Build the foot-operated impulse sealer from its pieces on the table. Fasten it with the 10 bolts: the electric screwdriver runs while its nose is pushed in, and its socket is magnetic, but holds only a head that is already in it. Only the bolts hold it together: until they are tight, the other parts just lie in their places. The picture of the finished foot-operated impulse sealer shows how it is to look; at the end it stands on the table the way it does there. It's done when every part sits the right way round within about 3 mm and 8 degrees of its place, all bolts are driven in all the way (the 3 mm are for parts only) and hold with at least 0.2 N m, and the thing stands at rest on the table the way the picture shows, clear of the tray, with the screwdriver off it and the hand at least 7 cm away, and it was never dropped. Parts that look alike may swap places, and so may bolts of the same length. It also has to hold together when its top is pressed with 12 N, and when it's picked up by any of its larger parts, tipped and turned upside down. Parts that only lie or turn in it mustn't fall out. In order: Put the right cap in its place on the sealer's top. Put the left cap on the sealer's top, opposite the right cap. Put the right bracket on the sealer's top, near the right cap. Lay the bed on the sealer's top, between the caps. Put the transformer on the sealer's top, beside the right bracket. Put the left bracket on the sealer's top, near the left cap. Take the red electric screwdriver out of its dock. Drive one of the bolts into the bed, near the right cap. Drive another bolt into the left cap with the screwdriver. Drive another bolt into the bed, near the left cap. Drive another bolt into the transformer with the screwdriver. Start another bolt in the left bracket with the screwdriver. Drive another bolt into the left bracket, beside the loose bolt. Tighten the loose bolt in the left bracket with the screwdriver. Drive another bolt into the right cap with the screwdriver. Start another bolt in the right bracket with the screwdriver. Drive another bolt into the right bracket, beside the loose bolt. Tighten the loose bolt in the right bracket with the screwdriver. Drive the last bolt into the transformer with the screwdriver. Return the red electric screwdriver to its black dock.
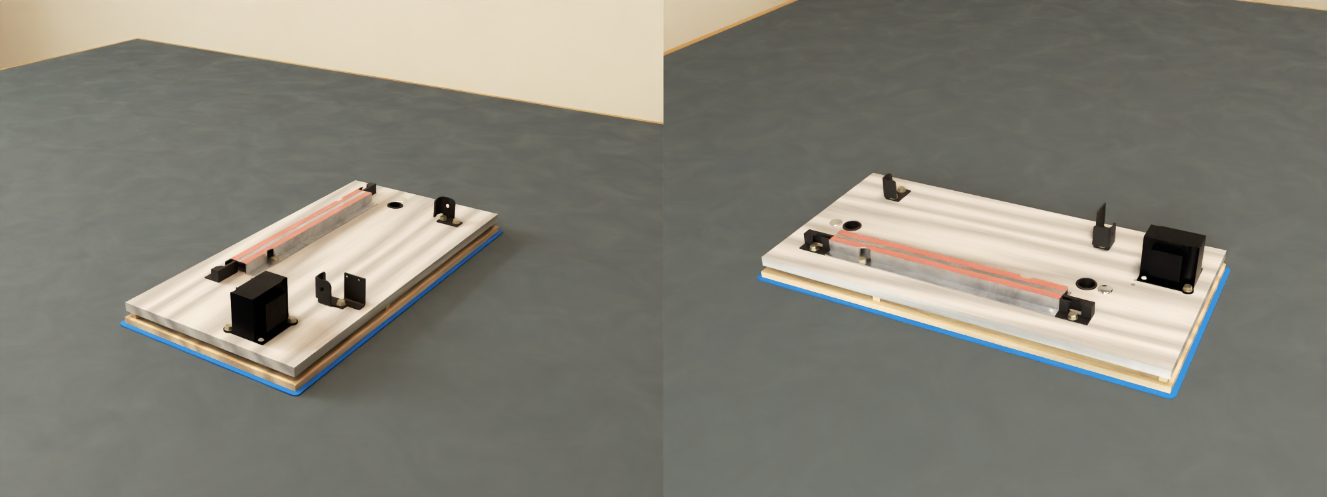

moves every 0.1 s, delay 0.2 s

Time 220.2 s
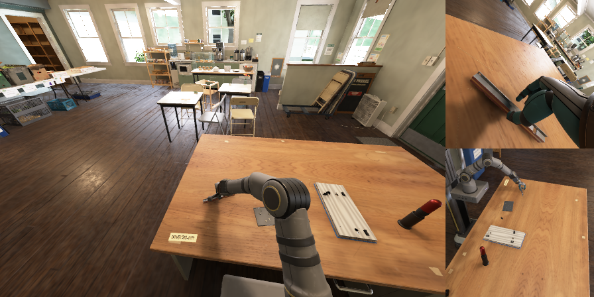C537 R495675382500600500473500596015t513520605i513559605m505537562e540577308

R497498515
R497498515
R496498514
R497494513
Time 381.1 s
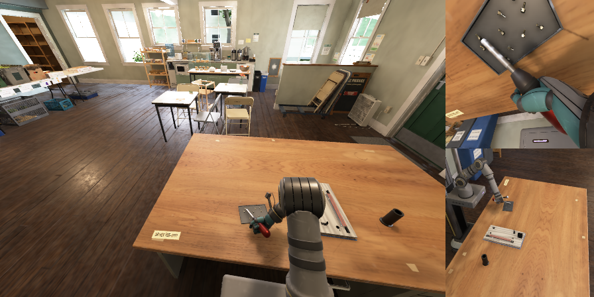C536 R531667331403510478515596478000t530555586i516529562m504528561e547573306

R499502504
R498500505
R499500505
R498499505
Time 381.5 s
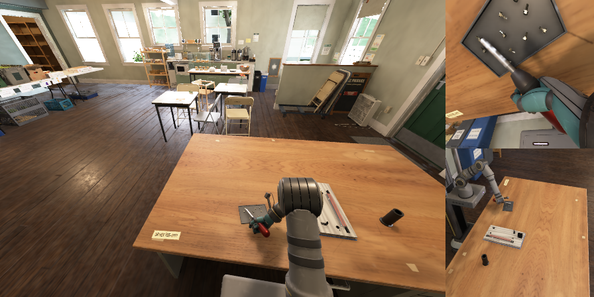C536 R531668332403510477515597479000t530555586i516529562m504528561e547574307

R499500505t497508495
R499500504
R499500503
hold
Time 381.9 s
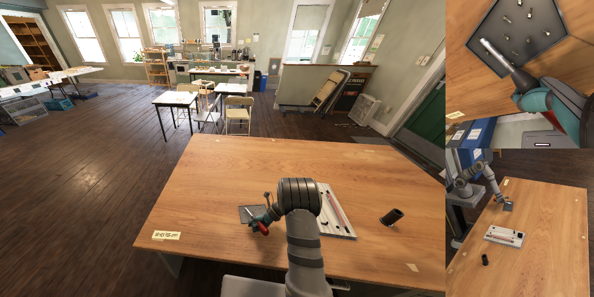C536 R530668334403510477515597479000t530555586i516529562m504528560e547575307

hold
Rt498508495
hold
Ri502507479m501511484
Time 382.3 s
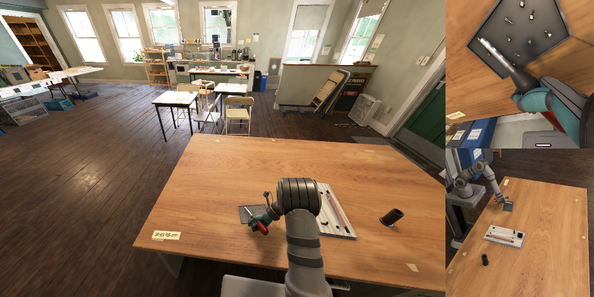C536 R530668334403510477515597479000t530555586i516529562m504528560e547575307

R501499500
hold
hold
Rt498508495
hold
hold
hold
hold
Rt499508495i501507479
hold
Rm500511484
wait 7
Rt498508494
Rm500511485
R499499499
hold
hold
R499500500
R499500501t497507496
